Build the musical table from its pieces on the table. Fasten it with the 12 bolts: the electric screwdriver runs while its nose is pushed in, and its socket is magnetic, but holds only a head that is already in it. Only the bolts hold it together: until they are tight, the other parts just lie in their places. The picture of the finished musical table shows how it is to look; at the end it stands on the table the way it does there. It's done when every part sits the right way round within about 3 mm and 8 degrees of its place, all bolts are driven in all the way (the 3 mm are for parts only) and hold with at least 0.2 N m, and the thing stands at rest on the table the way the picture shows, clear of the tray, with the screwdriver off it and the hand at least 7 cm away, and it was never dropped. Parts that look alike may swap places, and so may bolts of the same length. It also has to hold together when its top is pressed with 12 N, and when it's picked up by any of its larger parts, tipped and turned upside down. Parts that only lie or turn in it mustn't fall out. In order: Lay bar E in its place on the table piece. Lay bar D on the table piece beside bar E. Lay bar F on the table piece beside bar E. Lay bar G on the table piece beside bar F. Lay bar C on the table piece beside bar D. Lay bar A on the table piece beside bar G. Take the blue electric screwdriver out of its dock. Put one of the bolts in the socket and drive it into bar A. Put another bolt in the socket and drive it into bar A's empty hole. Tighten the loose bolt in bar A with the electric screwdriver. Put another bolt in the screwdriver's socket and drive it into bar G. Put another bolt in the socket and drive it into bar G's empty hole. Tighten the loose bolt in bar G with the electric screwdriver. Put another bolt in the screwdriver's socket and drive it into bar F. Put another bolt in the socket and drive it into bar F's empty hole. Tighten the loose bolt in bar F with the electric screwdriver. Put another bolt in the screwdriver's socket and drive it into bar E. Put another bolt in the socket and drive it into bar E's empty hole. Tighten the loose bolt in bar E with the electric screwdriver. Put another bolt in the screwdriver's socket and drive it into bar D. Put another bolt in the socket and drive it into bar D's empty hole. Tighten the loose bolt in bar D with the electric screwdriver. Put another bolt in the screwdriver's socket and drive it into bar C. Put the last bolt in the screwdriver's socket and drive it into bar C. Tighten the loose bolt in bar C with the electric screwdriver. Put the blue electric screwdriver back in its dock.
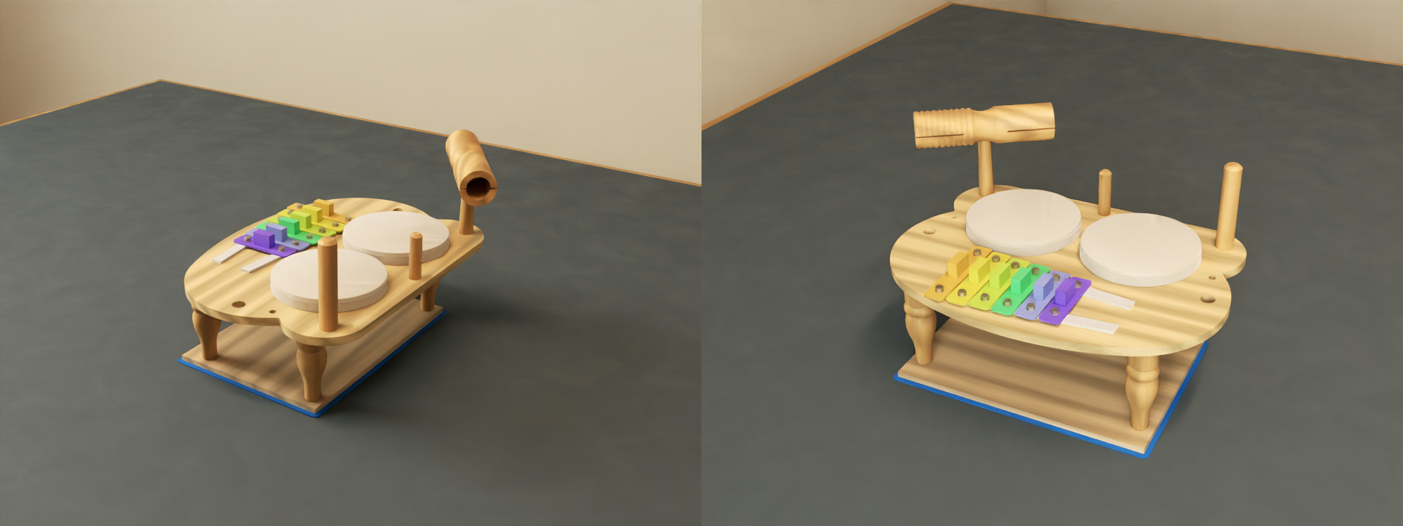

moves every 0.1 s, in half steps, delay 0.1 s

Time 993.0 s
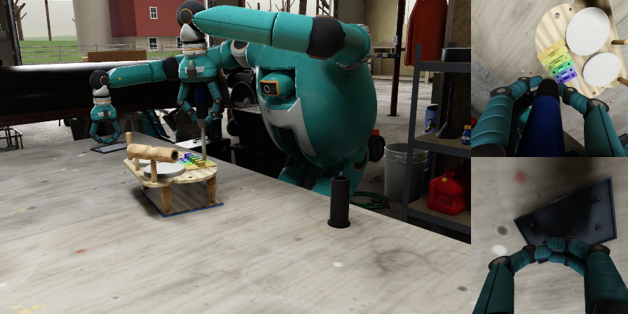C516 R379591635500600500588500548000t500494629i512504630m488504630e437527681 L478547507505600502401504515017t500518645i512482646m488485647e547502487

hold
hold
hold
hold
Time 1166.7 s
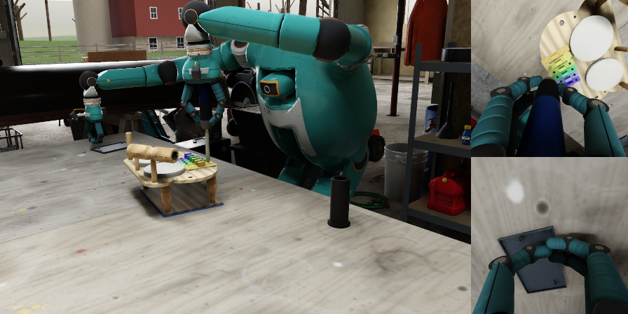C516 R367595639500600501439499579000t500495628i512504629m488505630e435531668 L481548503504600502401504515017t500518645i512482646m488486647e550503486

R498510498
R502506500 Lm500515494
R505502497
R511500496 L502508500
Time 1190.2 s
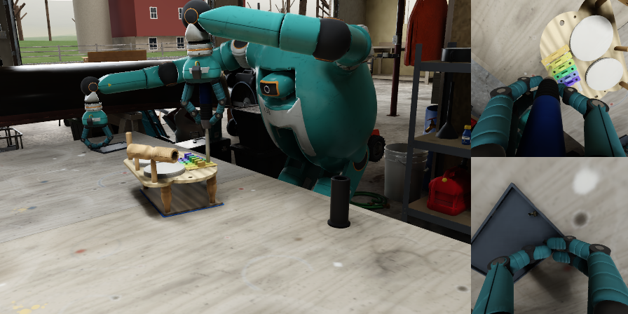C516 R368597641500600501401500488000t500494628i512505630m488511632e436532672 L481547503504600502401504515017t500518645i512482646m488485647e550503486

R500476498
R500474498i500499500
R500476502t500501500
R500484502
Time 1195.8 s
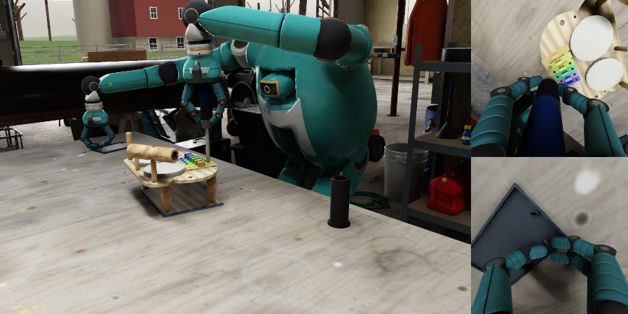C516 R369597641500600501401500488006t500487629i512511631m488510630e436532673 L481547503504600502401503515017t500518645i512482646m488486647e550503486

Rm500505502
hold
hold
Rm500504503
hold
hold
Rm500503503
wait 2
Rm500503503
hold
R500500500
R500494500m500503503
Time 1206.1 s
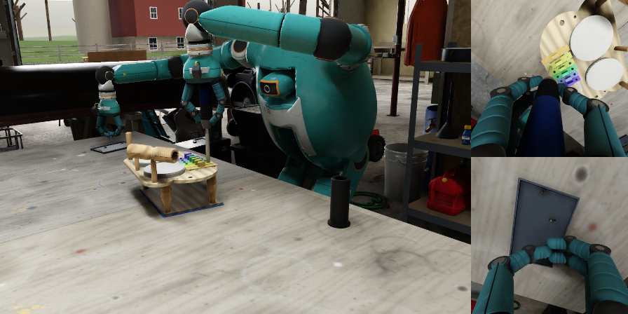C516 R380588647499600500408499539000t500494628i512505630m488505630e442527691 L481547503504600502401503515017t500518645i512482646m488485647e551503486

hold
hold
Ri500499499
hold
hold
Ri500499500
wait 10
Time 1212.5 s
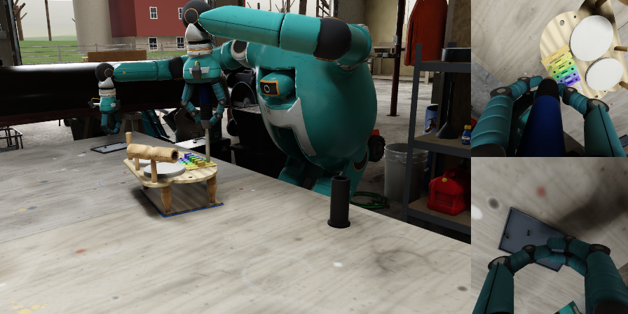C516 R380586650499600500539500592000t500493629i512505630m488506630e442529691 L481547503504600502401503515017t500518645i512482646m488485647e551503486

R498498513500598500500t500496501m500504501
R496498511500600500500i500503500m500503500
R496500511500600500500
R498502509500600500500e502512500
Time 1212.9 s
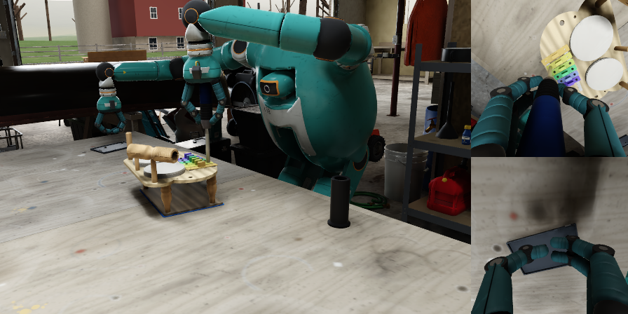C516 R379586653499600500595501532003t500490629i512510631m488510631e443529692 L481547503504600502401503515017t500518645i512482646m488485647e551503486

R498502509500600498500t500499500i500501500m500501500
R498502511500600498500
R498498511500600500500
R498500511500598500500
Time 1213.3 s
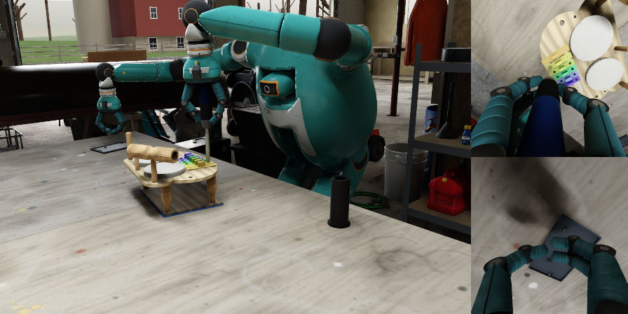C516 R379586655500600500591500458004t500489629i512510631m488510631e443531692 L481547503504600502401503515017t500518645i512482646m488485647e550503486

R498500509500598500500t500499500i500501500m500501500e504514499
R497504507500600500500
R501508504500600500500
R500508502502596500500
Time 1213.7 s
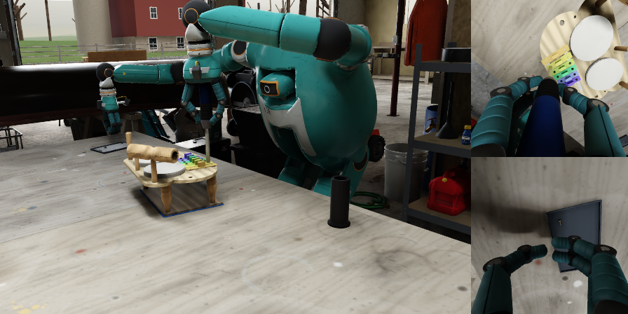C516 R378587657499600500538500407006t500488629i512511631m488511631e444534692 L481547503504600502401503515017t500518645i512482646m488485647e551503486

R500508500500584500500t500499500
R500506498500562500500
R500504500500538500500
R500500500500516500500
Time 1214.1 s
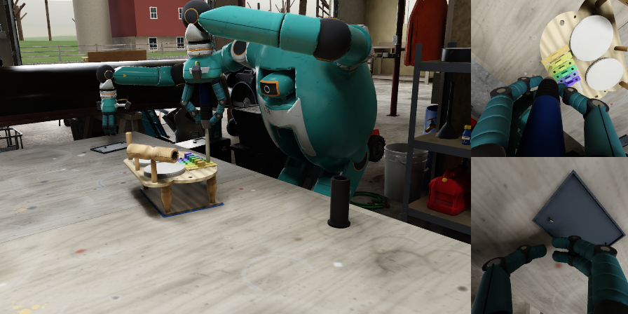C516 R378589657499600500498500400007t500487629i512511631m488511631e444535692 L481547503504600502401503515017t500518645i512482646m488485647e551503486

R500500500500504500500
hold
hold
hold
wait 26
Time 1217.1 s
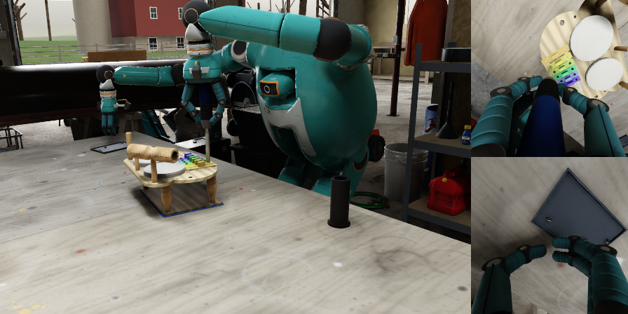C516 R378589656499600500497500400007t500487629i512511631m488511631e444536691 L481547503504600502401503515017t500518645i512482646m488486647e550503486

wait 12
Lt500474487
hold
hold
hold
hold
hold
hold
hold
R502500502500488500500
R504500501500468500500t500501500i500499500m500499500
R507500503500442500500
R511502506500418500500e507496513
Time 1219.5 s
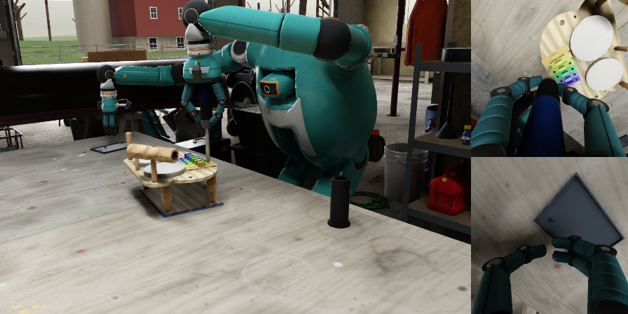C516 R379589657499600500530501405005t500488629i512511631m488511631e444534693 L481547503504600502401503515017t500518645i512482646m488486647e550503486

R514504507500408500500t500501500
R514502507500404500500i500499500m500499500
R514502507500402500500t500501499i500498499m500499499
R513502506500404500500t500502499i500497499m500498499
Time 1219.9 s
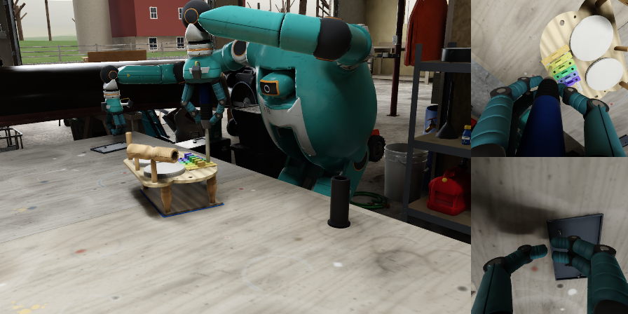C516 R383589659499600500586501449003t500489629i512509630m488510630e446532697 L481547503504600502401503514017t500518645i512482646m488486647e551503486

R513502506500404500500t500502499m500498499
R514504507500402500500t500502499e507492515
R514504507500402500500m500498500
R514504507500404500500t500501500
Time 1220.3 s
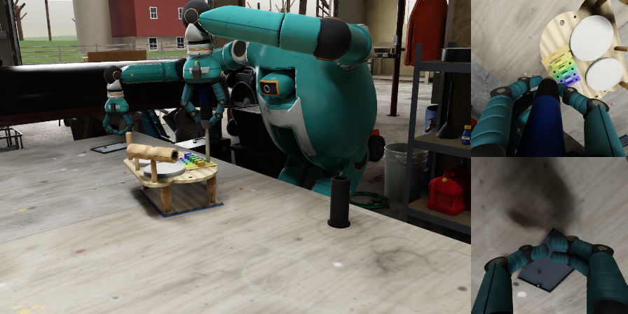C516 R385590660499600500599501510000t500491628i512507630m488508630e448530700 L481547503504600502401503515017t500518645i512482646m488486647e551503486

R512510508500416500500t500501500i500499500
R509520506500436500500t500501500
R505526503500460500500t500501500i500499500m500499500
R502528500t500501500i500499500
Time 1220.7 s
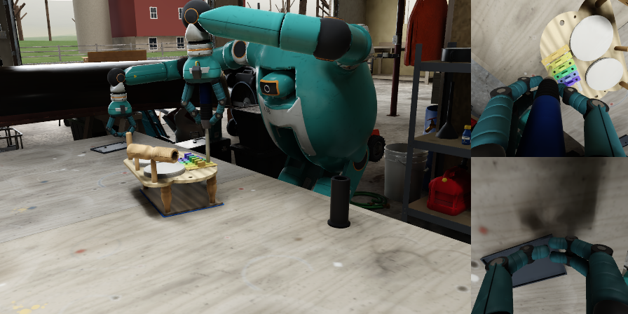C516 R387593661499600500583500556000t500492628i512507630m488507630e449529702 L481547503504600502401503515017t500518645i512482646m488486647e551503486

R500524498500496500500t500501500
R500514498t500501500i500499500m500499500
R497504496t500501500
R499500494t500501500i500499500m500499500
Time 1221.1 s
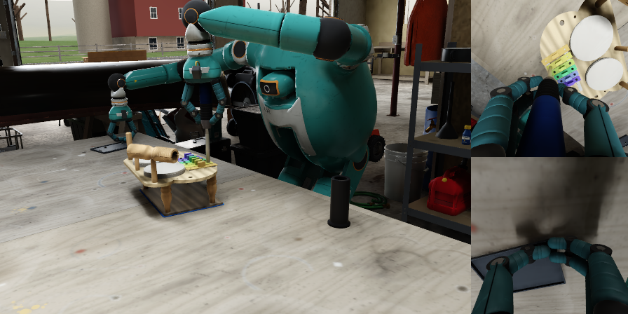C516 R387597660499600500582500558000t500493628i512506630m488506630e449531701 L481547503504600502401503515017t500518645i512482646m488486647e551503486

R498500490t500501500
R497500484i500499500m500499500
R496500480t500501500
R496504478
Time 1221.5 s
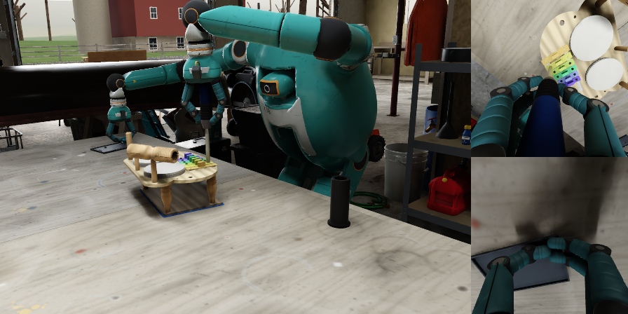C516 R386597657499600500582500558000t500494628i512505630m488505630e448532699 L481547503504600502401503515017t500518645i512482646m488486647e551503486

R494504479i500499500m500499500
R494500481t500501500
R497496484
R496490489i500498499m500499499
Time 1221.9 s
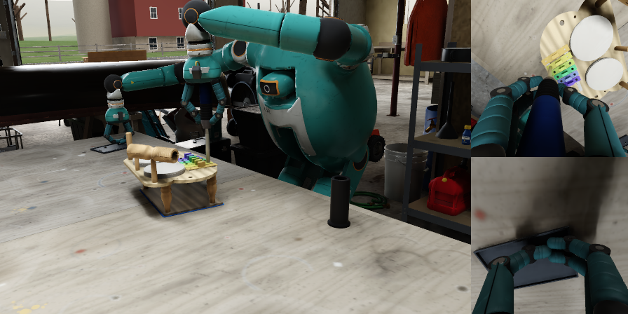C516 R385597653499600500582500558000t500494628i512505630m488505630e446533696 L481547503504600502401503515017t500518645i512482646m488486647e551503486

R500484488
R507478484
R515474473m500499500
R521474461e496504493
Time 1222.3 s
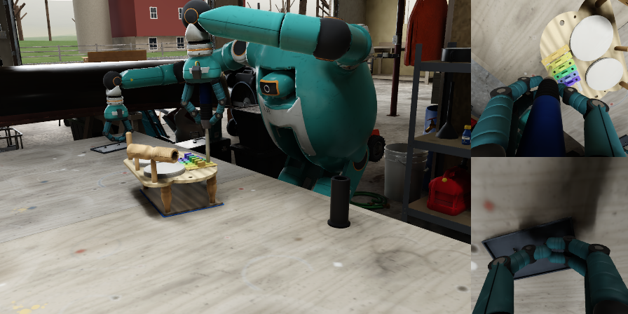C516 R387593649499600500582501558000t500494628i512504630m488505630e445532695 L481547503504600502401504515017t500518645i512482646m488486647e551503486

R521480463
R515486471t500501500
R509490482
hold
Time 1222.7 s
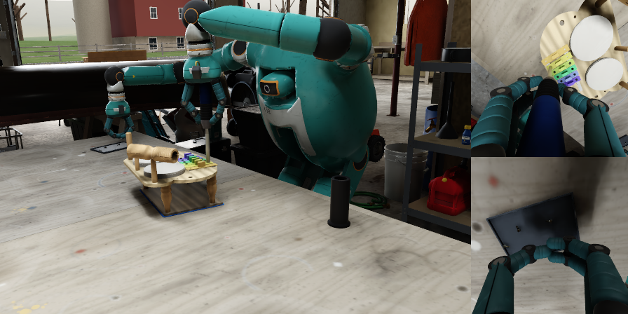C516 R390589642499600500582501558000t500494628i512504630m488505630e445533694 L481547503504600502401503515017t500518645i512482646m488486647e551503486

Rm500499499
R500500500
hold
hold
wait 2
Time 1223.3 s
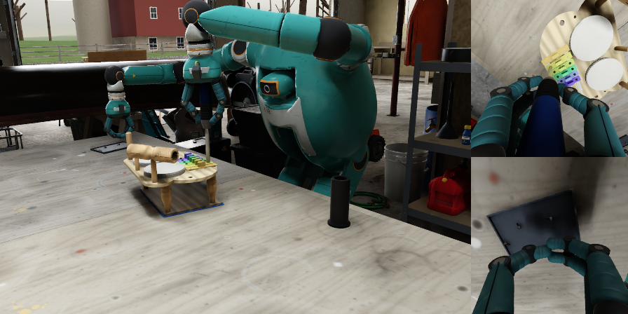C516 R390589642499600500582500558000t500494628i512504630m488504630e445533694 L481547503504600502401503515017t500518645i512482646m488486647e551503486

hold
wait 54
R500498500500504500500
R500494500500516500500
R498490500500532500500
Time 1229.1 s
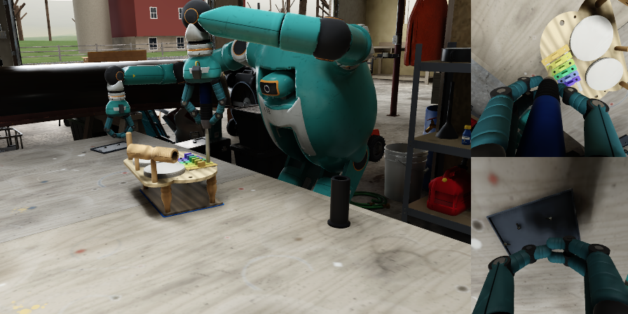C516 R390588642499600500586500551000t500494628i512504630m488504630e444533694 L481547503504600502401503515017t500518645i512482646m488486647e551503486

R496488503500554500500
R493490505500574500500
R488494511500584500500
R483496516500586498500
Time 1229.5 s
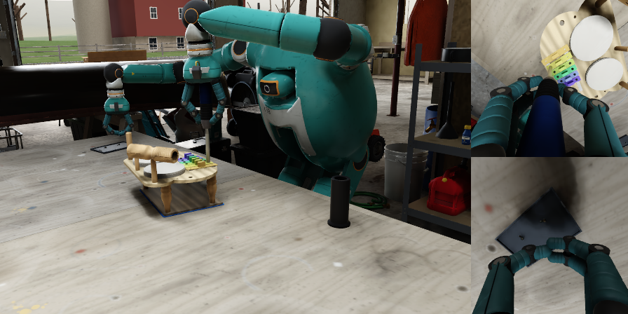C516 R388586644499600500600501505000t500494628i512504630m488504630e444533693 L481547503504600502401503515017t500518645i512482646m488486647e551503486

R481498516500588498500
R481500516500588500500e498514492
R481500516500588502500
R481500516500588500500
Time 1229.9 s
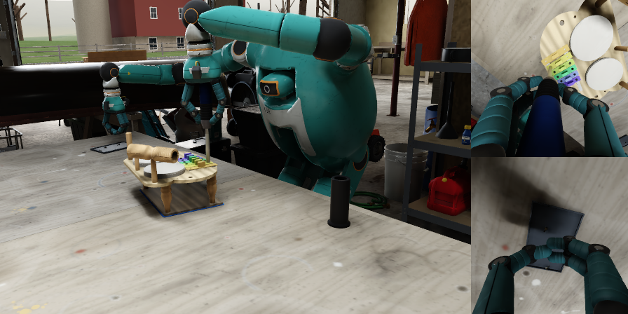C516 R384586647500600500582500442000t500494628i512504630m488504630e444535692 L481547503504600502401504515017t500518645i512482646m488486647e550503486

R478498514500588500500
R480498514500588500500
R481500518500588500500
R481502518500586500500
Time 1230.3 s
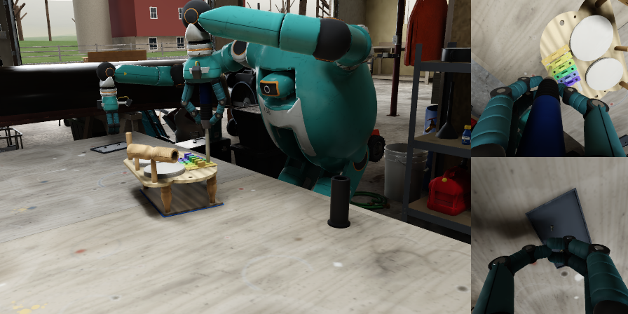C516 R380586651500600500528500404000t500494628i512504630m488504630e443536690 L481547503504600502401503515017t500518645i512482646m488486647e550503486

R486506513500584500500e499516486
R491510508502576500500
R495512505502554500500
R496508503500532502500
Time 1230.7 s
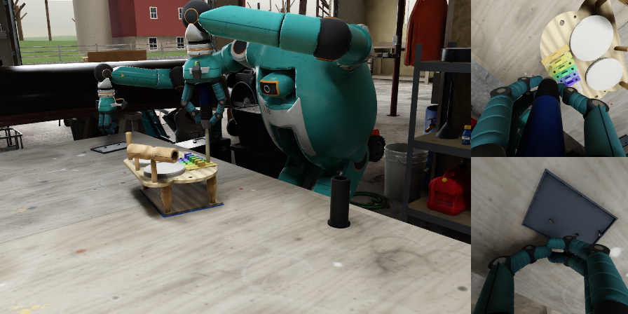C516 R378588653500600500474500403000t500494628i512504630m488504630e443539687 L481547503504600503401503514017t500518645i512482646m488486647e551503486

R498502500500516502500
R500500500500504500500
hold
hold
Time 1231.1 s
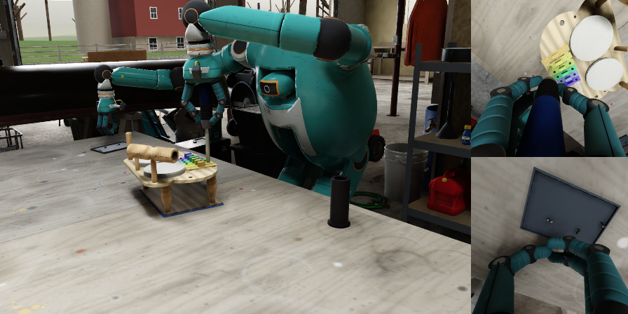C516 R377588653499600500468500405000t500494628i512504630m488504630e443539687 L481547503504600502401503515017t500518645i512482646m488486647e551503486

hold
hold
hold
hold
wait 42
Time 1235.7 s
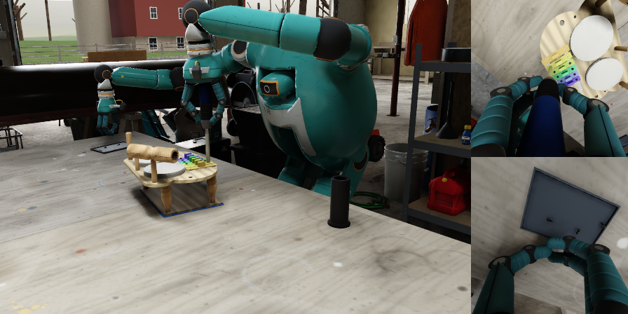C516 R377588653499600500468500405000t500494628i512504630m488504630e443539687 L481547503504600502401503515017t500518645i512482646m488486647e551503486

R504504497m500499500
R507508496
R515516493i500499500
R522524489500502500500t500499500i500501500m500501500
R524528487t500494501i500506501m500506501
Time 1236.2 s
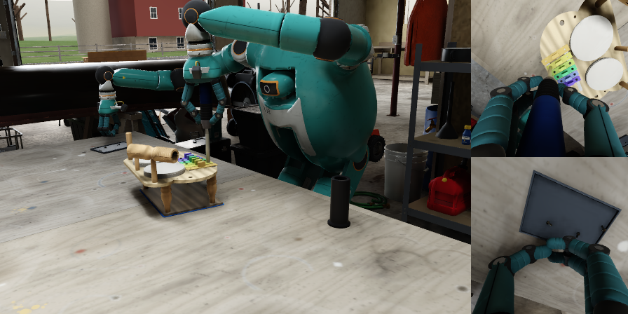C516 R380591652499600500468500405000t500494629i512504630m488504630e445541689 L481547503504600502401503515017t500518645i512482646m488486647e551503486

R520526488t500493501i500507501m500507501
R513524493
R506520499i500503500m500503500
R500512500
